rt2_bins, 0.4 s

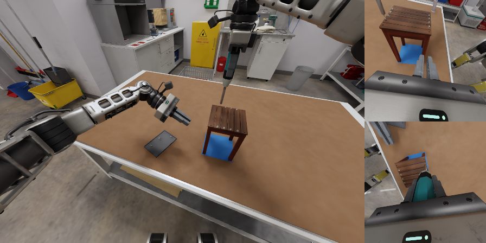R 558 -169 359, 0 -1 -100, 96 -27 0, 34. L 478 -20 188, -31 -82 -48, -93 38 -5, 8. Base. Head 0 44. Camera 122 0 530, 72 0 -70, 0 -100 0

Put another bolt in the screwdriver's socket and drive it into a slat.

0 128 129 128 128 128 128 252 131 168 99 180 102 112 229 128 128 128 128 128
